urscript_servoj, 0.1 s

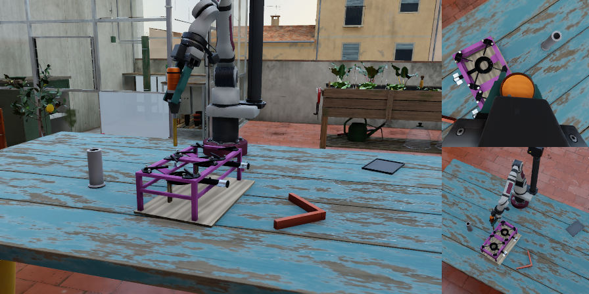R joints -5 11 107 -40 54 47, 428 -38 253, 33 -28 -90, -65 -76 0, 35. Camera 1343 339 364, -94 -25 -24, -26 97 1
servoj([-0.0889, 0.1990, 1.8653, -0.6980, 0.9370, 0.8118])
rq_move(145)

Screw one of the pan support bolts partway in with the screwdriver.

servoj([-0.1084, 0.2368, 1.8103, -0.7581, 1.0311, 0.9420])
rq_move(176)
